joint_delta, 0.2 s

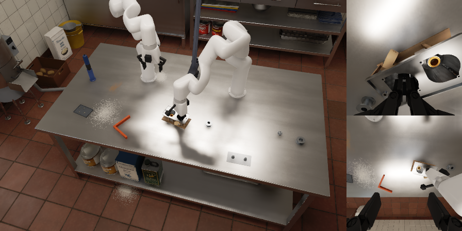R joints 61 -28 -23 119 -11 88 -139, 358 -159 1124, 0 0 -100, 0 100 0, 89. L joints 29 16 12 128 -6 36 4, 418 19 818, 1 0 -100, -66 -75 0, 5. Camera 1519 353 2156, -62 -22 -76, -28 96 -4

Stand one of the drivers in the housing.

L500501500500499499500514
